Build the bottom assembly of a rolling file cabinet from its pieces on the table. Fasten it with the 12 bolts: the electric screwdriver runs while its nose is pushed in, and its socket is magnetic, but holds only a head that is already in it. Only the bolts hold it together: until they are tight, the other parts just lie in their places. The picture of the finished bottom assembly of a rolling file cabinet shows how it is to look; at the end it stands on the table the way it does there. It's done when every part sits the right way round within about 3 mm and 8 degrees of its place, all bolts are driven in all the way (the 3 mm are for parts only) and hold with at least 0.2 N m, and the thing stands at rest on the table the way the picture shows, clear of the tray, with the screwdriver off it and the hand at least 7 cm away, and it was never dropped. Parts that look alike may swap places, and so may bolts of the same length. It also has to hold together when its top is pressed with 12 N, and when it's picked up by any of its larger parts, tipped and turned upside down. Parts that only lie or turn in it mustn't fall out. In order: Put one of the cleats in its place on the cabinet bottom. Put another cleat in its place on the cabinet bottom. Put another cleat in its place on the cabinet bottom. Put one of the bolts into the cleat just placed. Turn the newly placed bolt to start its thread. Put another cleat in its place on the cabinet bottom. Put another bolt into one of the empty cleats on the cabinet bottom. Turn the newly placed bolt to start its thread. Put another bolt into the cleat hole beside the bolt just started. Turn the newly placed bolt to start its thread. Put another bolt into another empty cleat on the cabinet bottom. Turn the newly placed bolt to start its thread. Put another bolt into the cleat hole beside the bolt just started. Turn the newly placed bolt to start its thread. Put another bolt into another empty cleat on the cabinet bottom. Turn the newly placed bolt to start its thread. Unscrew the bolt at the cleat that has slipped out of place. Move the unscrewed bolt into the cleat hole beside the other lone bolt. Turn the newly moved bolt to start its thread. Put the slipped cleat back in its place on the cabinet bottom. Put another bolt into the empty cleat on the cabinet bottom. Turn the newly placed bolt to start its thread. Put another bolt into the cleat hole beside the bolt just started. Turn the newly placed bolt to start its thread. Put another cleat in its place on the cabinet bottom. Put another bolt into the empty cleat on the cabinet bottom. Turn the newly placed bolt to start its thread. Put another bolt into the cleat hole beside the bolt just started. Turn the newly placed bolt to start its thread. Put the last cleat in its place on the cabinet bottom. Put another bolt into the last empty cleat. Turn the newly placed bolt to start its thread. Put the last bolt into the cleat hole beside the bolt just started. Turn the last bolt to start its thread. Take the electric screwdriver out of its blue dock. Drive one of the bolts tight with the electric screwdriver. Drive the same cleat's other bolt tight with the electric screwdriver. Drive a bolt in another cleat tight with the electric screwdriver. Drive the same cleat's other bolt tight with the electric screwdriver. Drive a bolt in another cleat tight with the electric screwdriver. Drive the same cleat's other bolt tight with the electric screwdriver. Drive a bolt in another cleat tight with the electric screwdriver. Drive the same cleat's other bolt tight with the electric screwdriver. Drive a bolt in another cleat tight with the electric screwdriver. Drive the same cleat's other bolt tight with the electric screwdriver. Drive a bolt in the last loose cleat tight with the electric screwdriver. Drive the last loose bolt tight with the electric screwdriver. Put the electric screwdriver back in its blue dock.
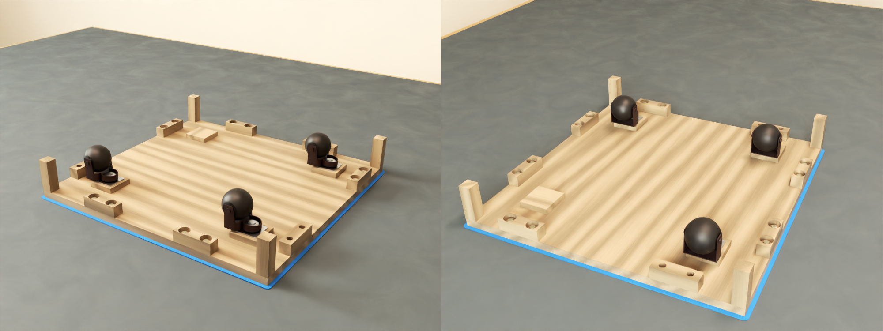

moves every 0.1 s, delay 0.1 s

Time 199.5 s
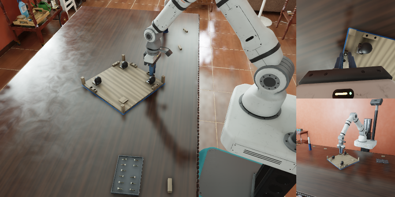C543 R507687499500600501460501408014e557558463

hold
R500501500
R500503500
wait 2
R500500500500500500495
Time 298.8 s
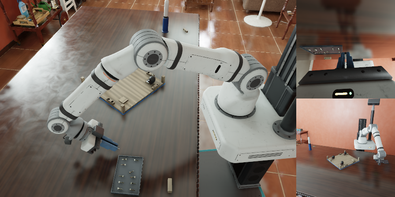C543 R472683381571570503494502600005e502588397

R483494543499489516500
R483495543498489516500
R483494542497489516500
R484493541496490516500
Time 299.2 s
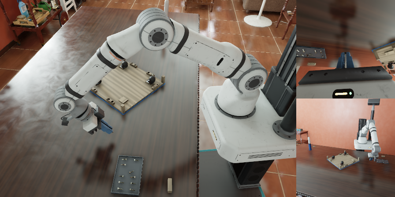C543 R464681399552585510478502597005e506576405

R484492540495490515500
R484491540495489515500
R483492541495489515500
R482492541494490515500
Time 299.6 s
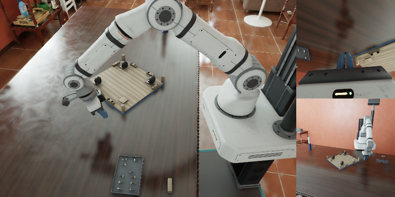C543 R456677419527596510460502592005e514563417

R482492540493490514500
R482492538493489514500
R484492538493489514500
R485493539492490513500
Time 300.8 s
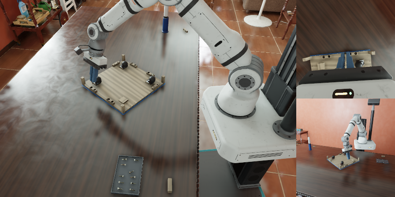C543 R437671465478594475425501567005e520562450

R496508510496497503500
R499508504
R501506500
hold
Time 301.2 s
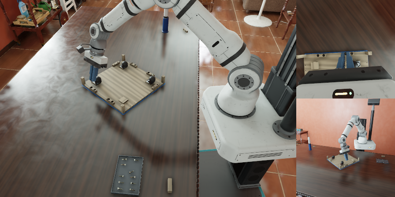C543 R436674467477593471424501565005e519565453

R500500500
R500500500
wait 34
R500501500
R501505501
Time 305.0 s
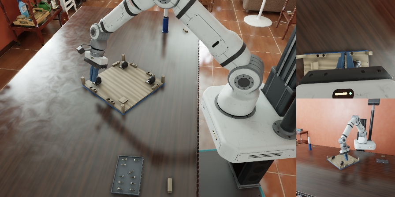C543 R436674467477593471424501565005e519565453

R502510502
R503513503
R504515503
R503513503
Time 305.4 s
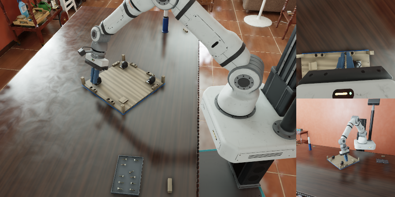C543 R436679468477593471424501565005e517568455

R502509502501500501500
R501504501
hold
hold
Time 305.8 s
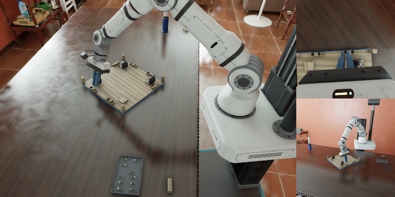C543 R437682469476593472424500565005e517568455

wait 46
R500502500
R499504499499500500500
R499505499
R500505500
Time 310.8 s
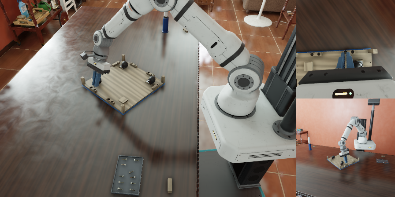C543 R437683469476593471424500565005e517569455

R500505500
R500505500
R500504499
R501503500
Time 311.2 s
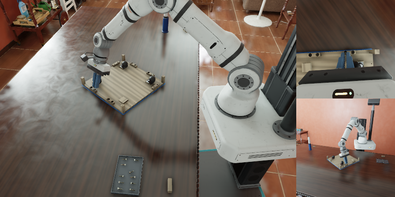C543 R437685469476593471424501565005e516571456

R501502500
R500502500
R500502500
hold
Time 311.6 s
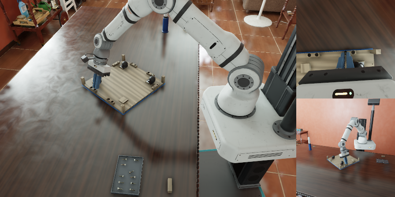C543 R437687469476593471424501565005e515571456

R500501500
R500502500
R500502500
R500502500
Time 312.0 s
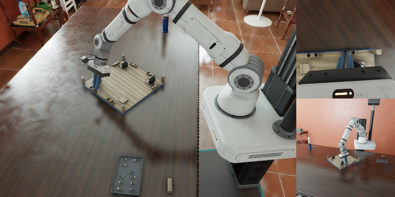C543 R437687469476593471424501565005e515572456

hold
hold
hold
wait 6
R500500500500500500514
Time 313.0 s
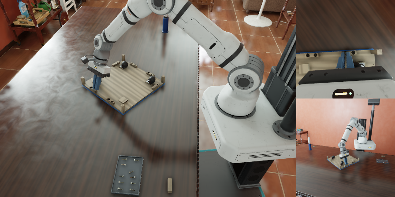C543 R437688469476593471424501565005e515572456

R500500500500500500508
hold
hold
hold
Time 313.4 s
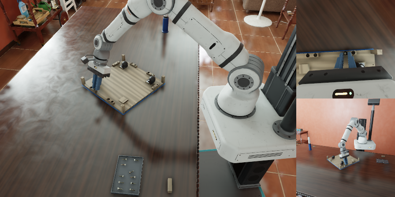C543 R437688469476593471424501565013e515572456

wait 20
R500499500500500500503
R500497500501500499500
R500495500503500497500
R499496500506500495500
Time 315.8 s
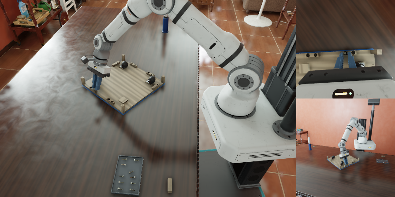C543 R437687469477593472424501565016e515571455

R499498499508500494500
R499499498509500492500
R499498498510500491500
R499499499511500491500
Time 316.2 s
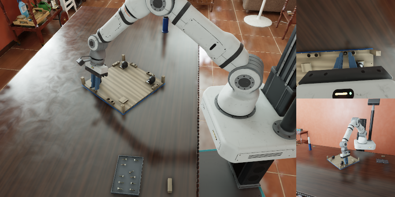C543 R437686468487598483424501565016e513572450

R499499499510500493500
R499499499508500494500
R500499500506500495500
R500499500504500496500
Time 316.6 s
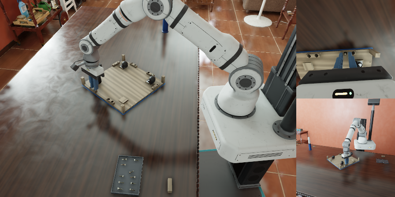C543 R436686468497600496424500565016e510573446

R500499500503500498500
hold
hold
hold
